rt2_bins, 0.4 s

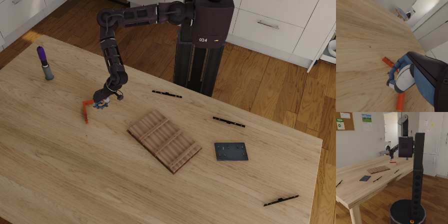R 347 -506 71, 0 0 -100, 23 -97 0, 0, tips 14 34 90, 16 44 91, 5 38 53, -8 36 47, -18 35 43. Base. Camera 1251 -253 1208, -62 5 -79, 0 100 6

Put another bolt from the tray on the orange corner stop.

0 128 128 128 128 128 128 255 128 128 128 128 128 128 128 128 128 128 128 128 128 128 128 108 50 128
